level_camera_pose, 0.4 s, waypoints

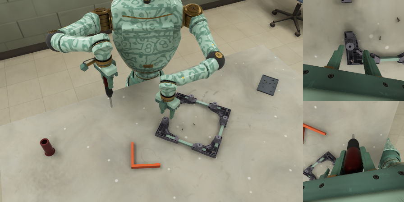R -191 804 808, 0 100 0, -66 0 75, 32. L 78 999 793, 2 100 -2, 77 -2 -63, 44. Base. Camera 1086, 0 75 66, 100 0 0
R452701452500600500434500575032 L519750448502600498577498437044 B500500500

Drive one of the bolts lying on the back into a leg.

R452701452500600500434500575000 L525749447502600499514499401044
